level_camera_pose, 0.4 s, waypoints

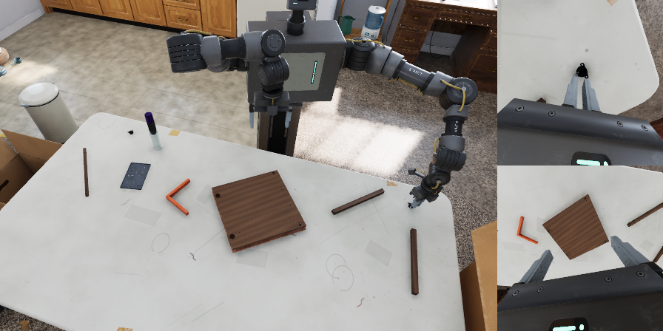R 80 758 834, 0 100 0, 100 0 5, 110. L 713 1127 751, 0 100 0, 92 0 38, 10. Base. Camera 1166, 1 76 65, 100 -1 0
R520689458500600500600500505110 L678782438500600500592500538010 B500500500

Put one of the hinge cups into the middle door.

L678781441500600500598500479046
